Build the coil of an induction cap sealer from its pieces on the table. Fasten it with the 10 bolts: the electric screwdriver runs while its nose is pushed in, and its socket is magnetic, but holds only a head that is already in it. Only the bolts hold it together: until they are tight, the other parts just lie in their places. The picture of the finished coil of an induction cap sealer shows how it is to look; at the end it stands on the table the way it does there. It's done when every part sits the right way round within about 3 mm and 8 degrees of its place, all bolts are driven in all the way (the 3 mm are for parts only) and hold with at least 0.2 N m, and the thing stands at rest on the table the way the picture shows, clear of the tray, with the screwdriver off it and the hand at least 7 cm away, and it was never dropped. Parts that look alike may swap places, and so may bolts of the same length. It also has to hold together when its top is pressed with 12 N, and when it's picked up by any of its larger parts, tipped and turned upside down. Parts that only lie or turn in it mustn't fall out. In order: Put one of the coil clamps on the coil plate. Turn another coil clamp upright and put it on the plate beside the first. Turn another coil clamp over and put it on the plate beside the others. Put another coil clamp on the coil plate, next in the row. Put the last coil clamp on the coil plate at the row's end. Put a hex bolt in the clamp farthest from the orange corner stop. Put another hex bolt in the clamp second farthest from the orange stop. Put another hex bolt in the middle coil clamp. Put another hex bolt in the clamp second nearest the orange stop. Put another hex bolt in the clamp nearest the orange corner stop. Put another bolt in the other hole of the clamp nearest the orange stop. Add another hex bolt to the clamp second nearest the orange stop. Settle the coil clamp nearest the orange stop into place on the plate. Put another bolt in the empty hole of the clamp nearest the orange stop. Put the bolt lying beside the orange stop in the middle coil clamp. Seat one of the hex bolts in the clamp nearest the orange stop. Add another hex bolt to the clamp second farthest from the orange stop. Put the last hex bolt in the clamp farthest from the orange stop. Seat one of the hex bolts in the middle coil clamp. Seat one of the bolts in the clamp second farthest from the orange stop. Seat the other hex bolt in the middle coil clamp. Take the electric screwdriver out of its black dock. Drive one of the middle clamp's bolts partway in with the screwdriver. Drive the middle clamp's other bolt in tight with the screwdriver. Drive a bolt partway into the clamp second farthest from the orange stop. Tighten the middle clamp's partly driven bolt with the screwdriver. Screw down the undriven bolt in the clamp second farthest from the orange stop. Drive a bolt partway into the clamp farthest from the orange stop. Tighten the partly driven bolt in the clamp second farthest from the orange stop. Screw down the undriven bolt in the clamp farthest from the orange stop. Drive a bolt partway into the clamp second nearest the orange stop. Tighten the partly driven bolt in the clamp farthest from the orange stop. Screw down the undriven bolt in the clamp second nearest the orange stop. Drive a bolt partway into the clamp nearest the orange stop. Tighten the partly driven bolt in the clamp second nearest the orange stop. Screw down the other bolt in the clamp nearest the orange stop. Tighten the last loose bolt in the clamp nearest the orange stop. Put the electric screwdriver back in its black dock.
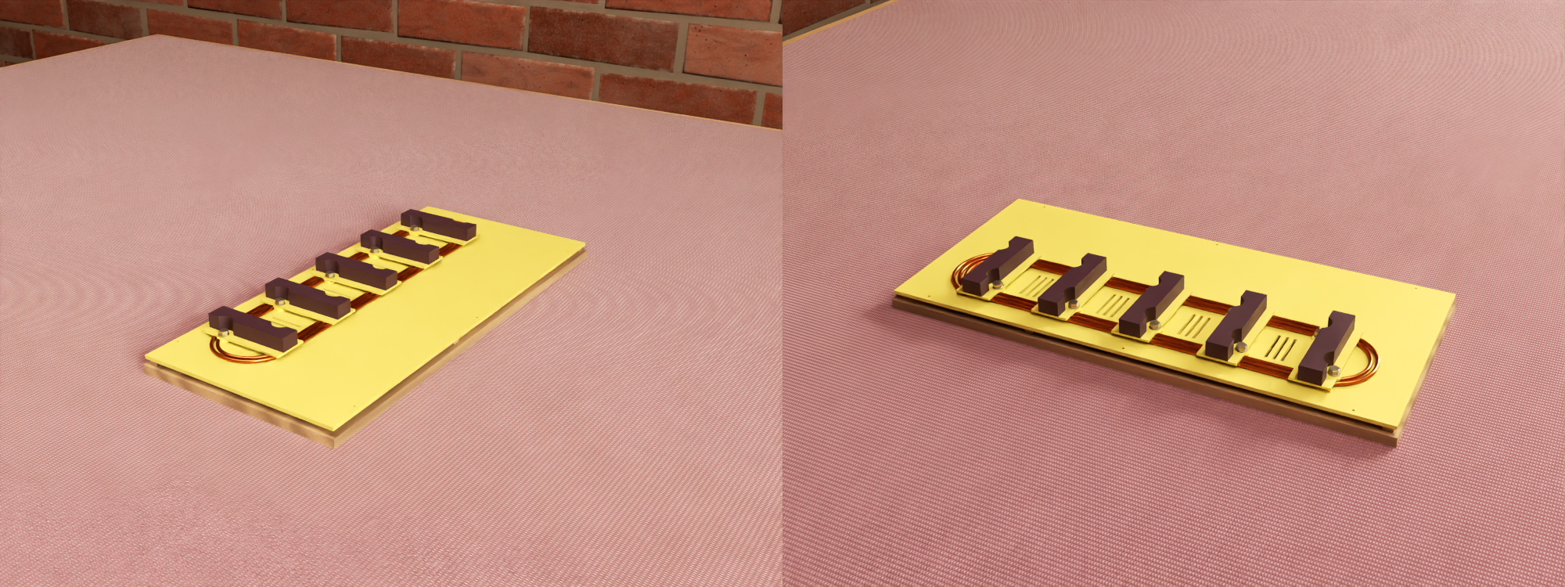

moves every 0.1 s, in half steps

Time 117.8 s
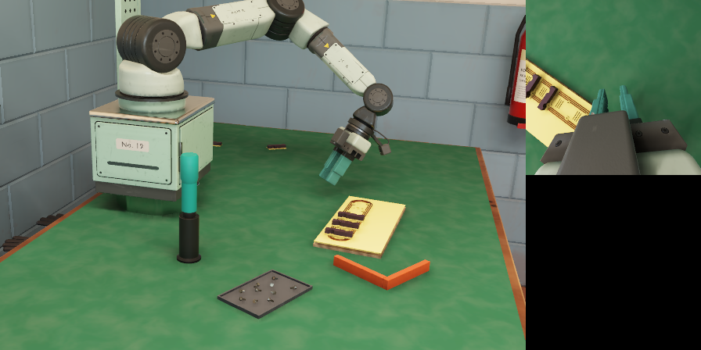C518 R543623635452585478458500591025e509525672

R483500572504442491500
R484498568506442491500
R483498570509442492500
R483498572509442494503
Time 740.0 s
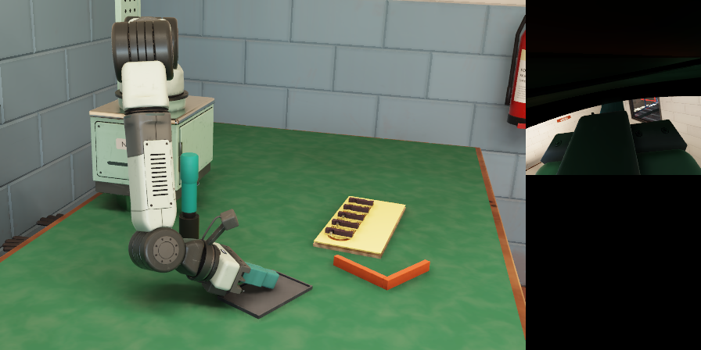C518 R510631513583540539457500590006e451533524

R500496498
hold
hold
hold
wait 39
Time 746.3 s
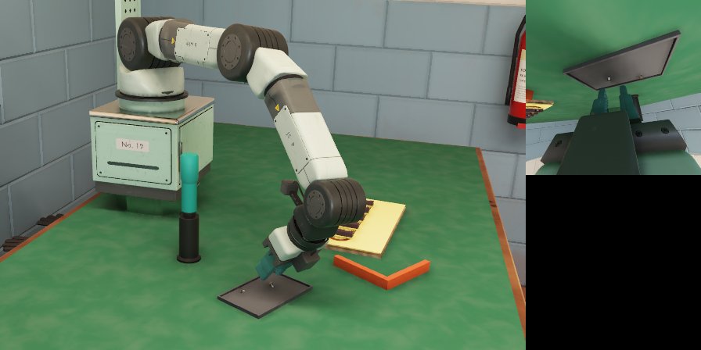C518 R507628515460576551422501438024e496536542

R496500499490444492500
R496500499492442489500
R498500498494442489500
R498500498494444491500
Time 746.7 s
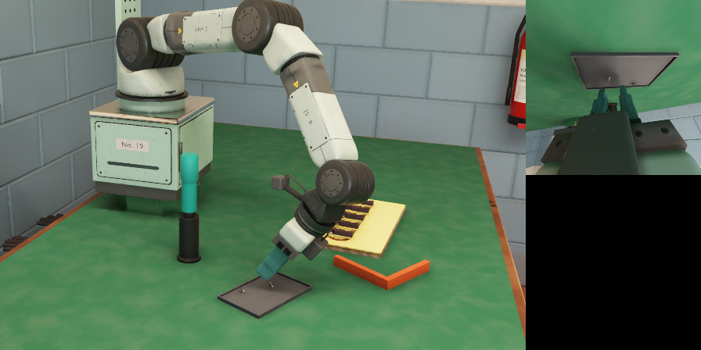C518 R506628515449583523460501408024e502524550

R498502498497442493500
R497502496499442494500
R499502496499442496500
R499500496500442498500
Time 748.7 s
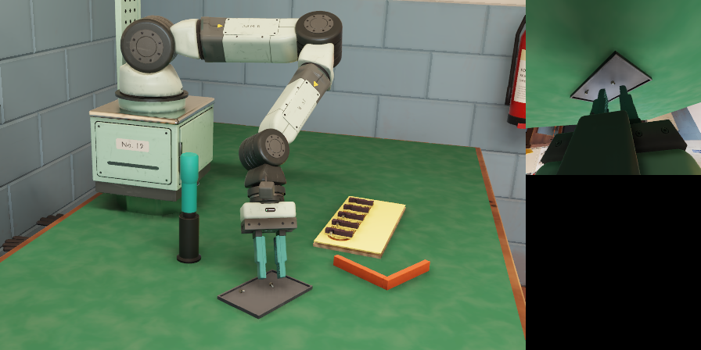C518 R509630512512585449597500523024e531535605

R507508503498446498500
R504510501500452500500
R502512502500472500500
R502512502
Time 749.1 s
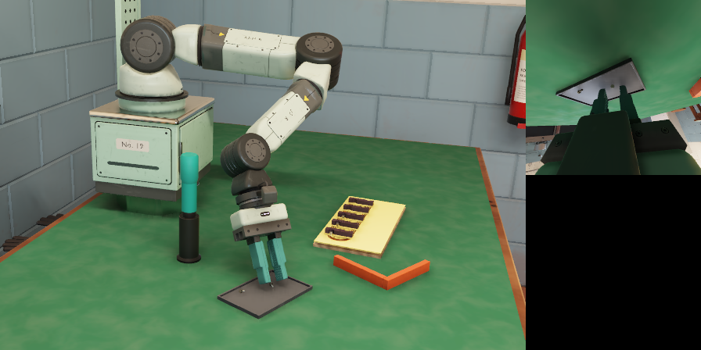C518 R509632513526585454587500550024e530546604

R502508500
R500504500502500500500
hold
hold
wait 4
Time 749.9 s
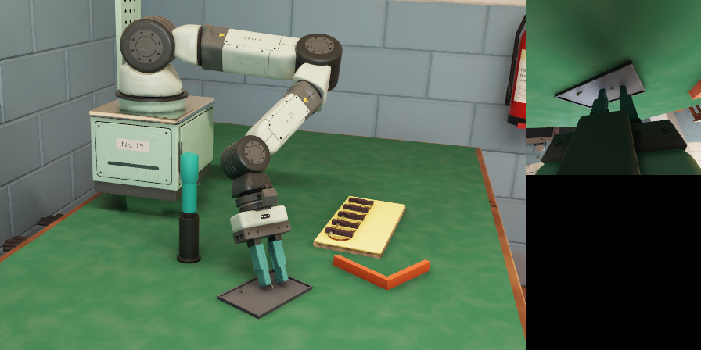C518 R510633513526585454587500550024e530547603

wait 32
R500500500500500500493
hold
hold
R500500500500500500504
R500500500500500500493
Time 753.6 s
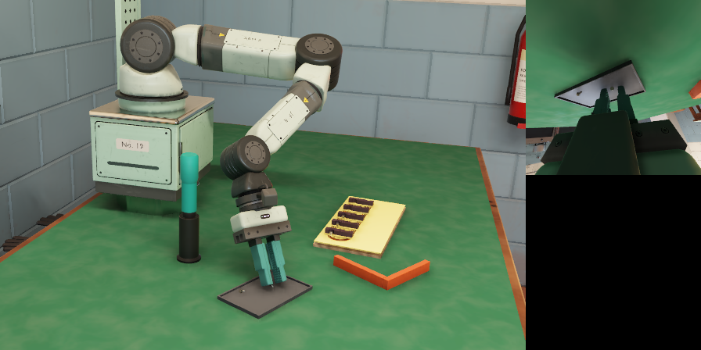C518 R510633513526585454587500550018e530547603

hold
hold
R500500500500500500497
hold
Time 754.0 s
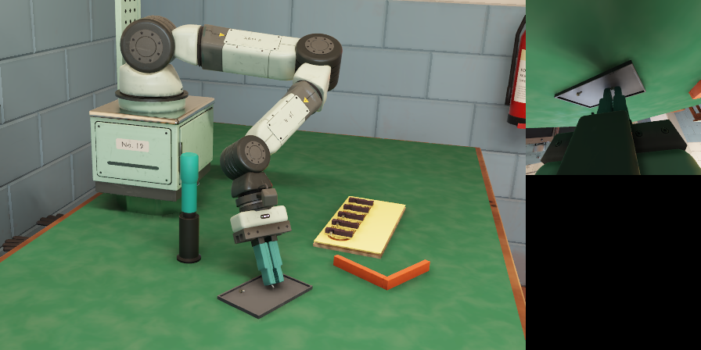C518 R510633513526585454587500550007e530547603

R500500500500500500497
hold
hold
R500498500500502500500
R498494500500508500500
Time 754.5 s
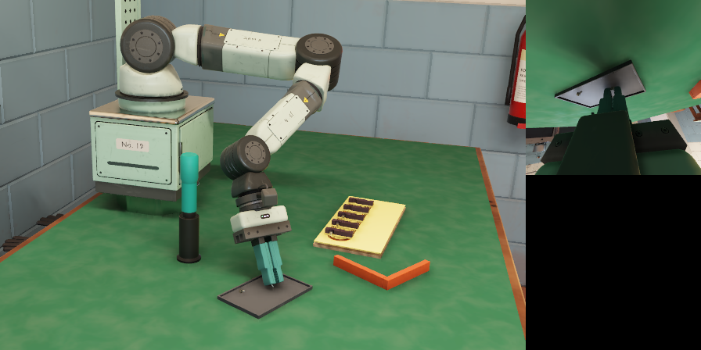C518 R510633513526585454587500550006e530547604

R498492498500520500500
R498494498500536500500
R498496498500546500500
R496498499500552500500
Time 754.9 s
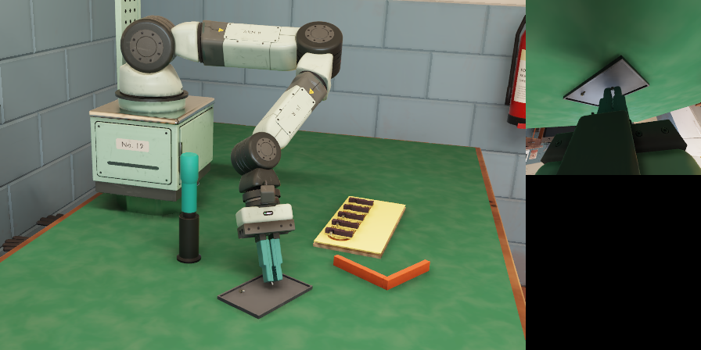C518 R509632513515585450596499527006e531539605

R494498499500554500500
R494500501500554502500
R494502501500554502500
R494504501500552502500
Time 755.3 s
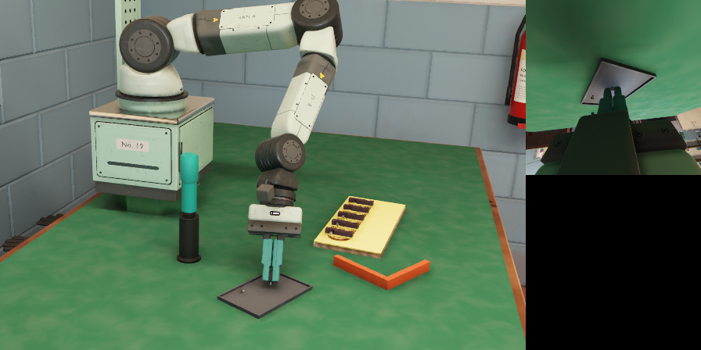C518 R508632513493585448599500486006e528523598

R496502501498542500500
R500502500498524500500
R500506502500510500500
R500504500
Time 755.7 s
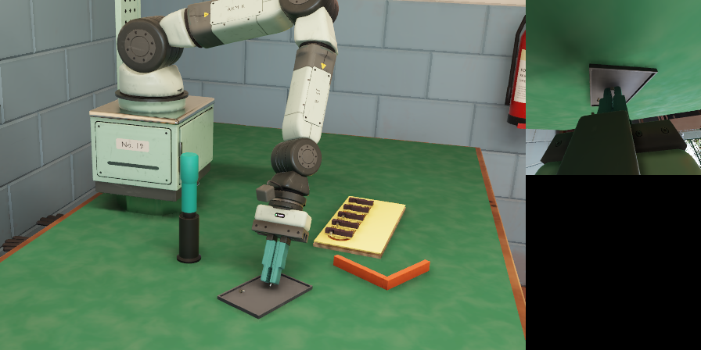C518 R507633513482585450594500466006e523514586

hold
hold
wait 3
R500500500500500500518
hold
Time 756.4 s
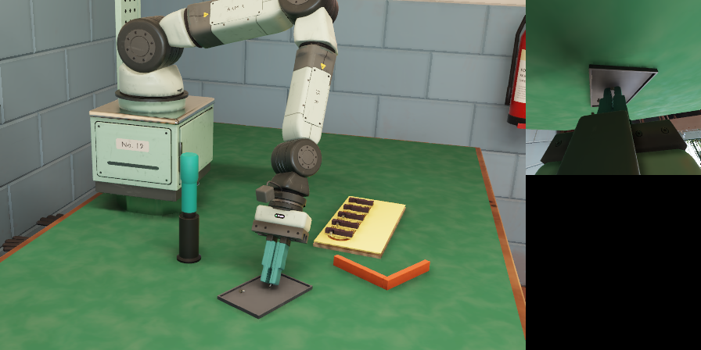C518 R507633513482585450594500465011e523514586

hold
hold
hold
R498500500498500502500
R498500500494500503500
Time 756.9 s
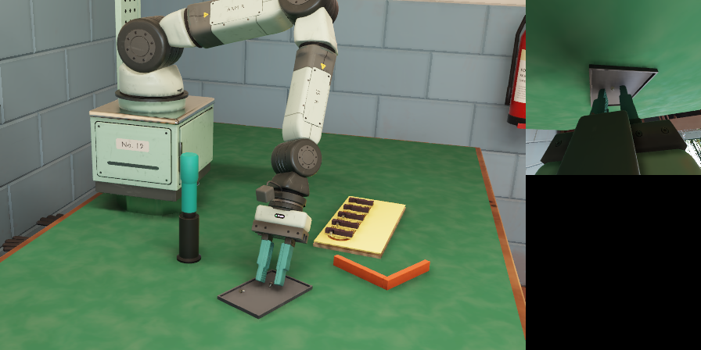C518 R507633513481584450594500465024e523515586

R500500500485500505500
R500498500475500509500
R502496502472500511500
R502496502468500512500
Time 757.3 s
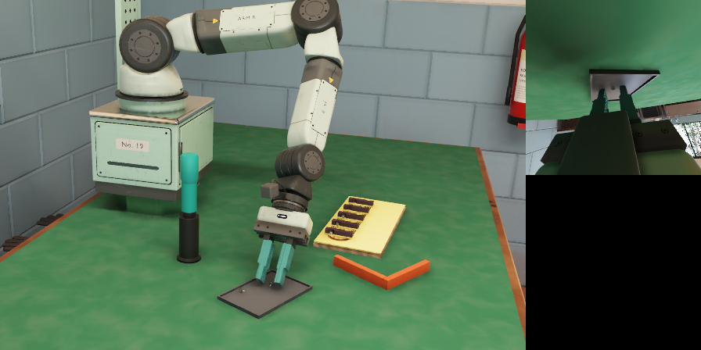C518 R507633513477574438594500465024e529527602

R500496502466500512500
R501498504466500512500
R503498504467500510500
R503498506467498510500
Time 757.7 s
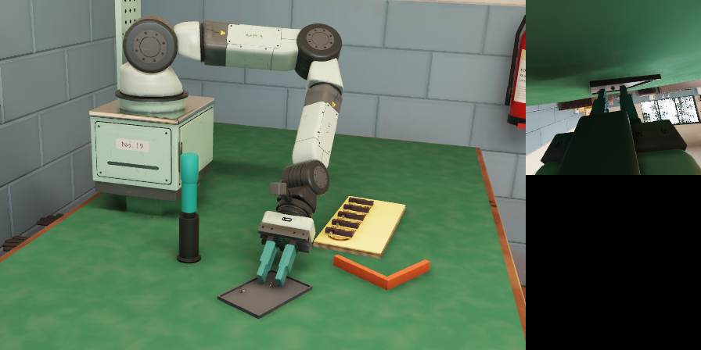C518 R507632514471554421594500465024e531545620

R501496504473500509500
R500498502483500507500
R500500500491500504500
hold
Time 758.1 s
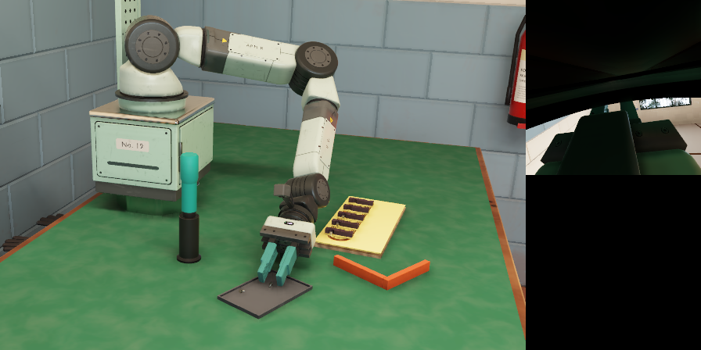C518 R508632514469541414594500466024e529554626

hold
hold
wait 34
R502498500
hold
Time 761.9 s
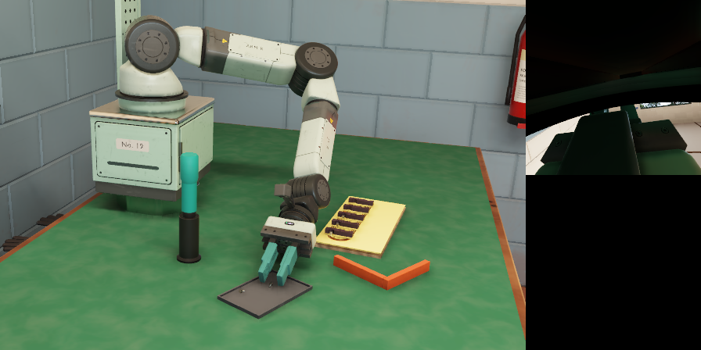C518 R508631514469541414594500466024e529554626

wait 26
R500500500500500500483
hold
hold
hold
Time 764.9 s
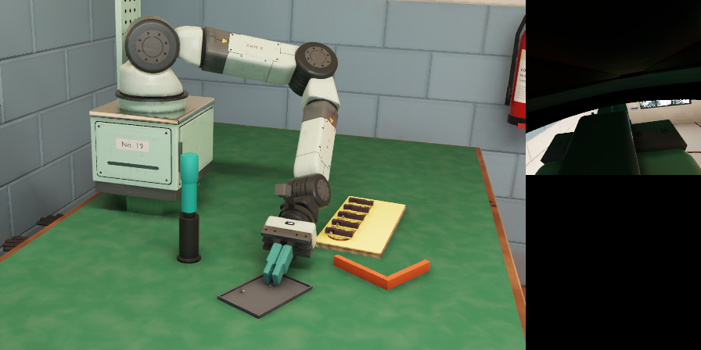C518 R508631514469541414594500466006e529554626

hold
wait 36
R500498500
R500486500
R503474506502500500500
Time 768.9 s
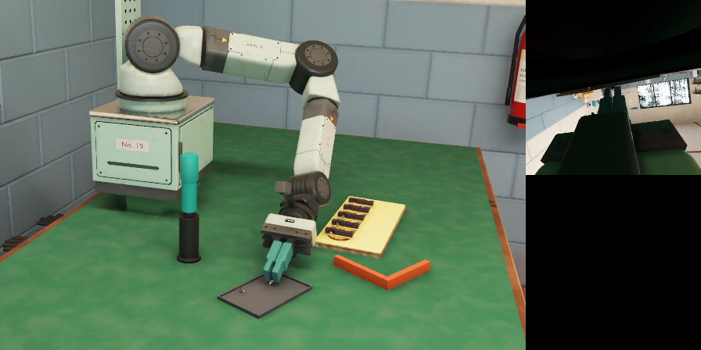C518 R508629514469541414594500465006e530553627

R516466530506500499500
R528462554513500495500
R538470572525500491500
R541480580532500488500
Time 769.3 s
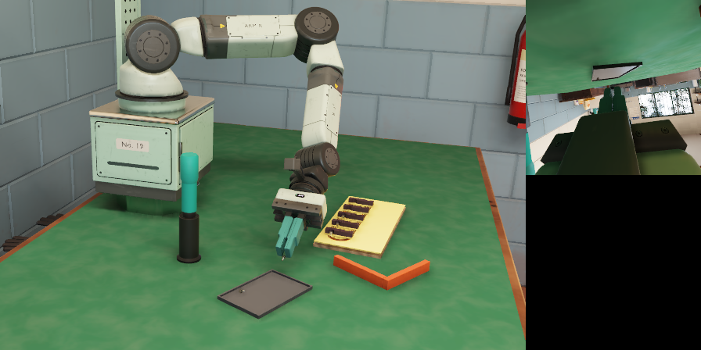C518 R513623525471551419594500466006e530535629

R544486585538502487500
R545490587540502486500
R545494587540502486500
R547498589542500486500
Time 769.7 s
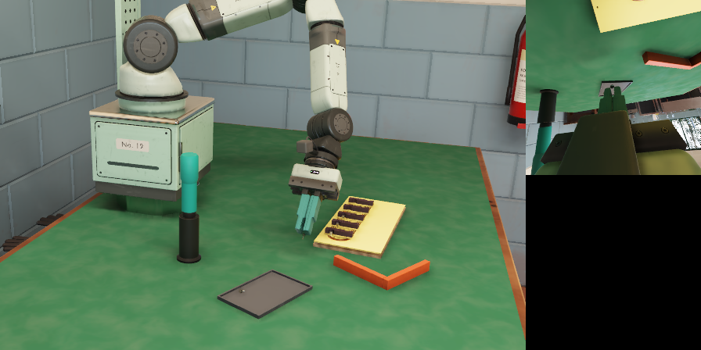C518 R525621546478577440594500465005e524507621

R545500587542500484500
R543502588542502484500
R545504587540502486500
R547506589542500486500
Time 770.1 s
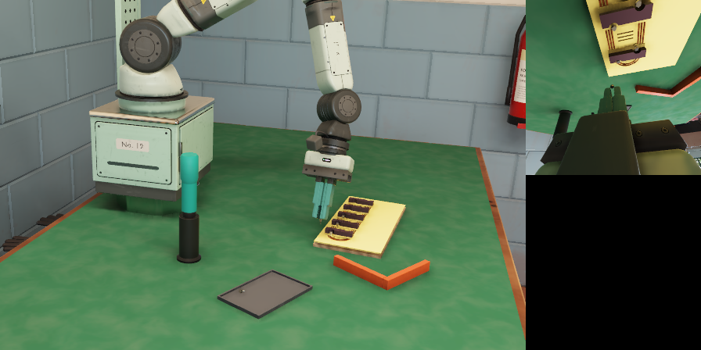C518 R534621566487593466594500465005e517492606

R545506589542500484500
R545506591542502484500
R546510595544502484500
R546514593542500484500
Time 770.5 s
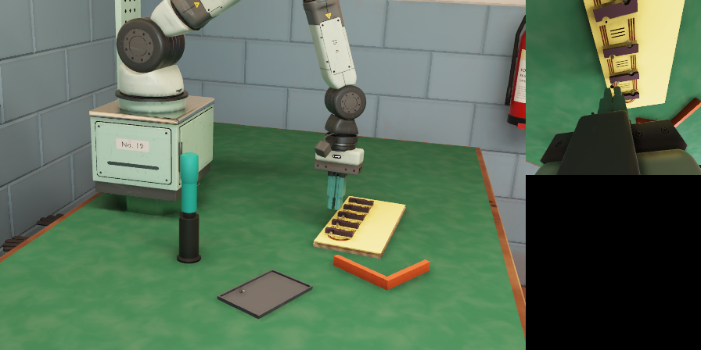C518 R543622583497600492594500465005e511489591

R545518591536500487500
R545520587529502491500
R533524567517502493500
R520524543507500497500
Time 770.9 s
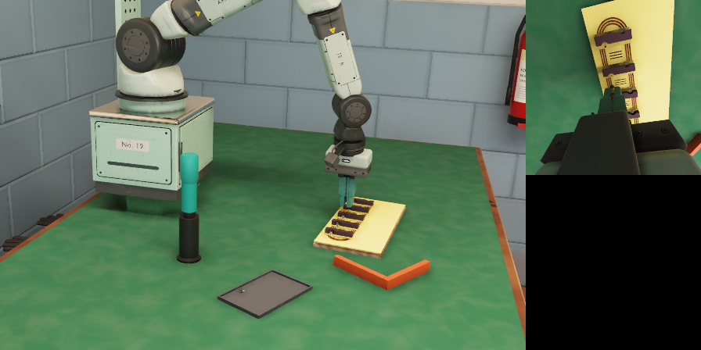C518 R552627602505599513593500464005e513495584

R510520522504500499500
R503514507
R500508502
hold
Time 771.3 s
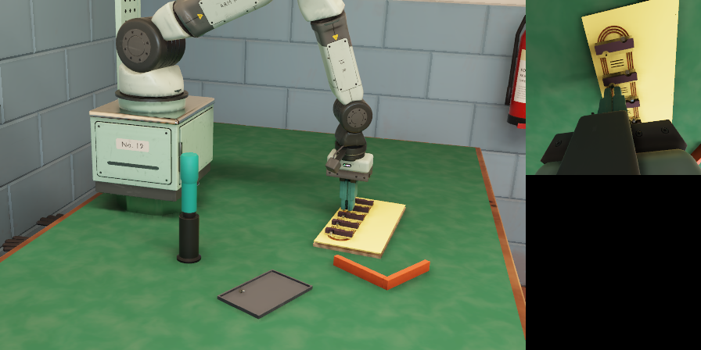C518 R553629604505599514593500464005e515498584

hold
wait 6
R500492500
R498482500
R493476483498500500500
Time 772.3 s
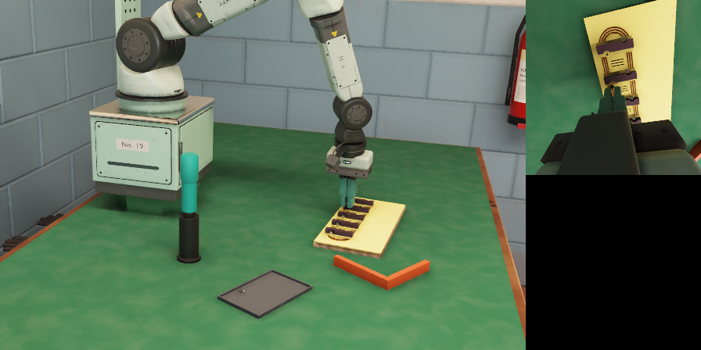C518 R553627603505599514593500464005e514497584

R484472460496500501500
R472476436489500504500
R462486418478502510500
R456492408470504512500
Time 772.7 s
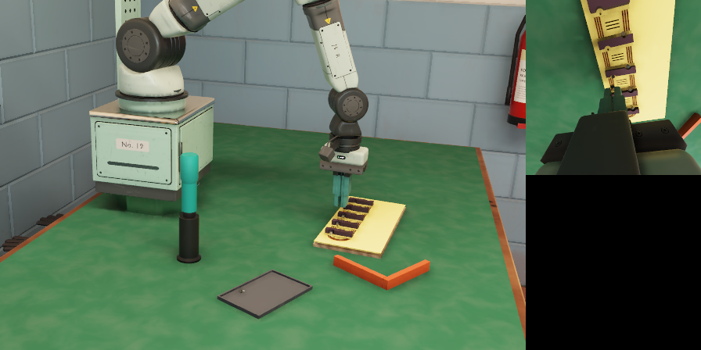C518 R546623588501600502593500463005e510491584

R456494408466504512500
R454494407464504515500
R454492407464504515500
R455494409464504515500
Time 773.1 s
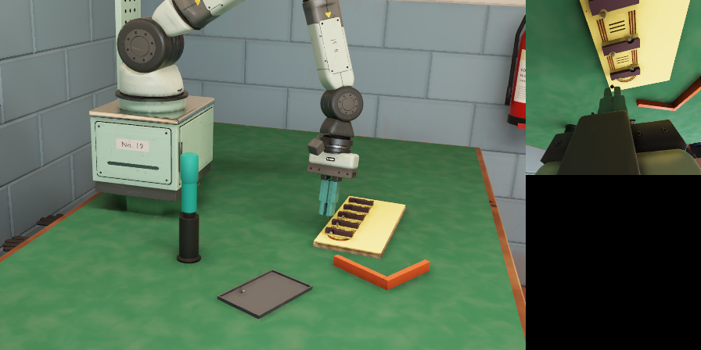C518 R536621568490597477592500460005e512489594

R453496409463504517500
R451496410463504517500
R453496411463502517500
R455498413463502517500
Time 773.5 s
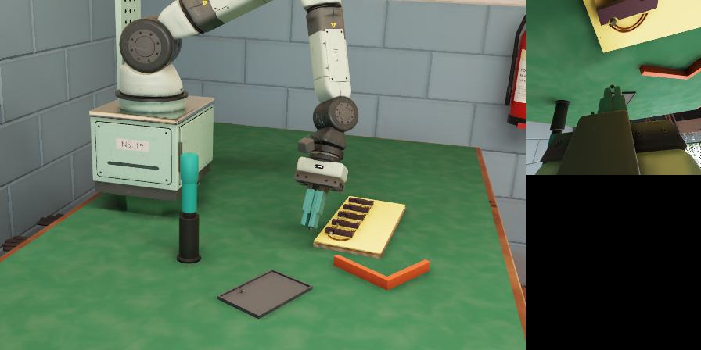C518 R526621551479587455591500458005e519496605

R458500414464504515500
R457504410464504517500
R458504408464504517500
R456506406463504517500
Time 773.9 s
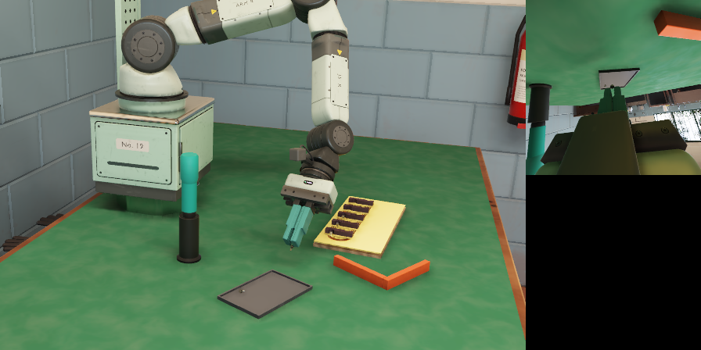C518 R516621529466566433589500455005e526512612

R457510410464502517500
R458520414470502516500
R460528416476502513500
R470532436485500507500
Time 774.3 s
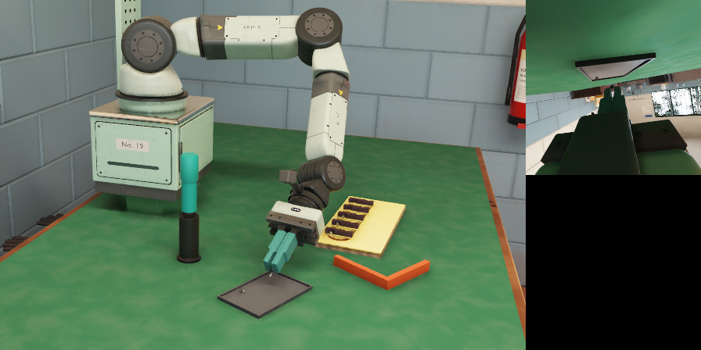C518 R507626511458548423588500453005e531534611

R483536463493500503500
R493530485
R497520496
R498508500
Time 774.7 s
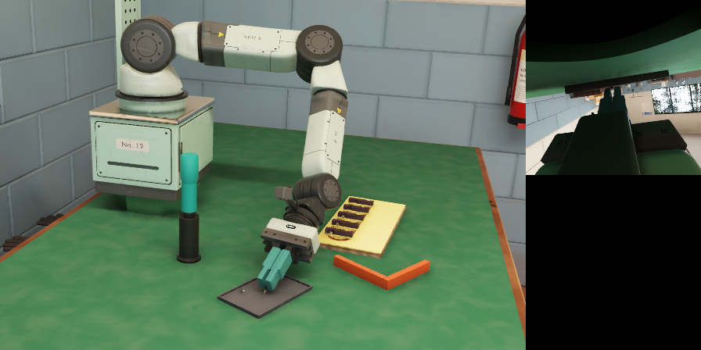C518 R505631507458546422588500453005e531543608

hold
hold
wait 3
R500500500500500500517
hold
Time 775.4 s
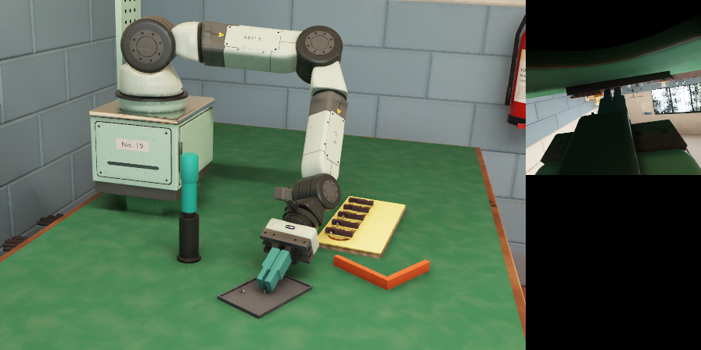C518 R505631507458546422588500453007e531543608

hold
hold
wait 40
R500498500
R500490500
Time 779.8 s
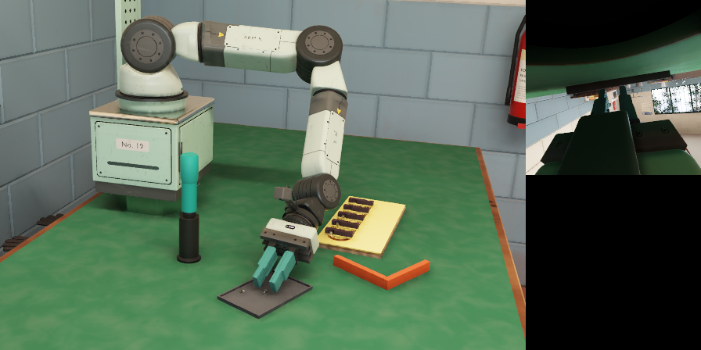C518 R505631507458546422588500453022e531543608

R500486500498500500505
R500488502494498503500
R501496504493498503500
R501510504493500503497
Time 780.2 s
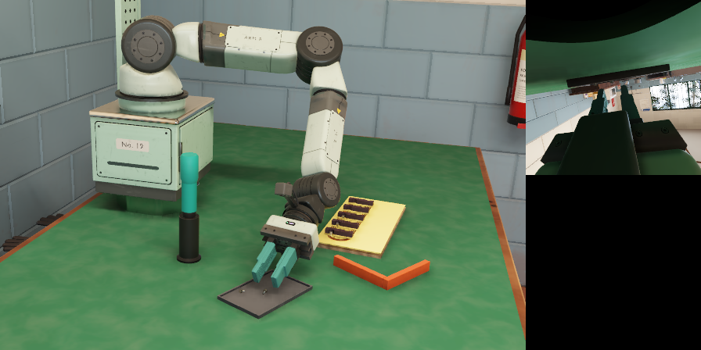C518 R505629508458542420589500454027e531544611

R500516502
R500514500
R498508498
hold
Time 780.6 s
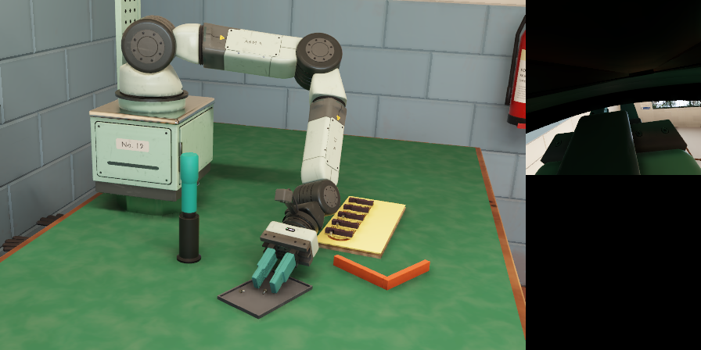C518 R505632508457541419588500453024e531547611

hold
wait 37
R502500500500496500500
R502500500500488500500
R502498500500484500500
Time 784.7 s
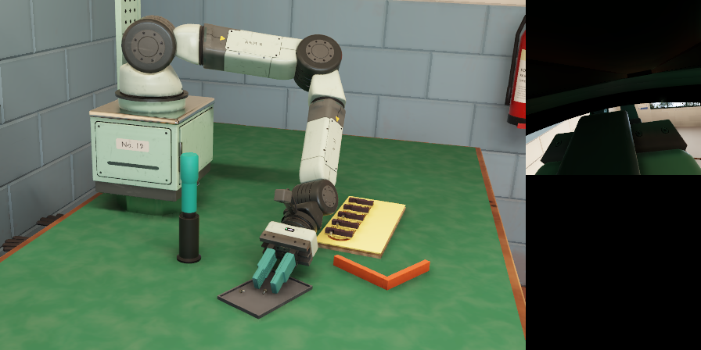C518 R505632508461541418590500457024e531549613

R502498500
hold
hold
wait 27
R500500498
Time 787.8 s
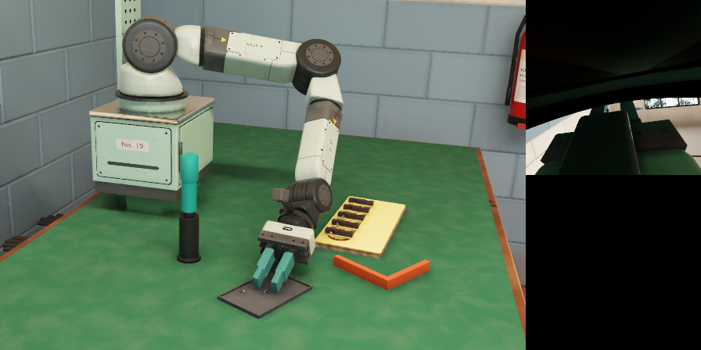C518 R505631508464541416592500461024e531551616

hold
hold
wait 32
R500500500500500500483
hold
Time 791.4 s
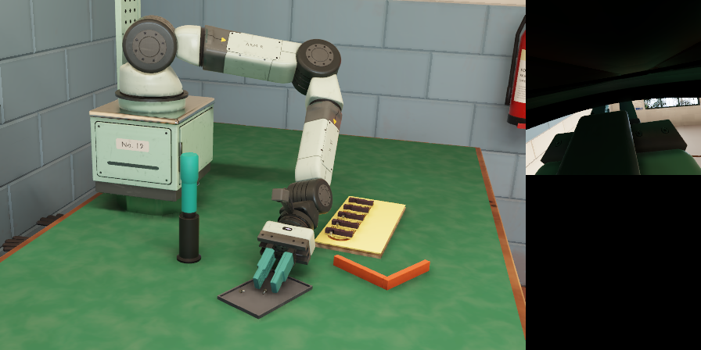C518 R505631508464541416592500461015e531551616

hold
hold
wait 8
R500492502
R500480502
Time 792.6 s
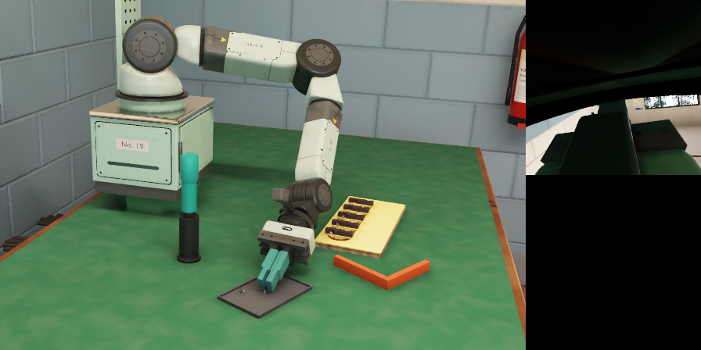C518 R505631508464541416592500461005e531551616

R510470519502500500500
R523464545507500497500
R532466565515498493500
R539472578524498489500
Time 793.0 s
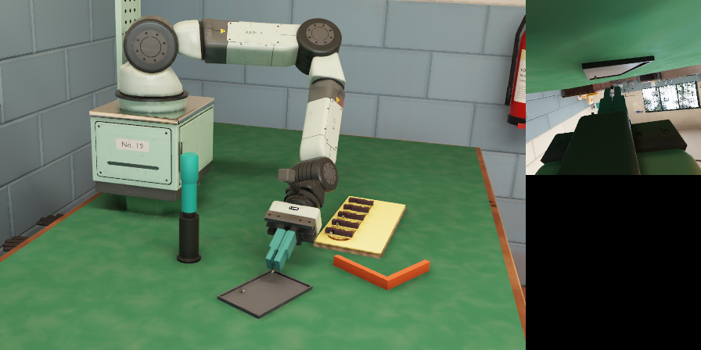C518 R510624516466547418592500461005e531538621

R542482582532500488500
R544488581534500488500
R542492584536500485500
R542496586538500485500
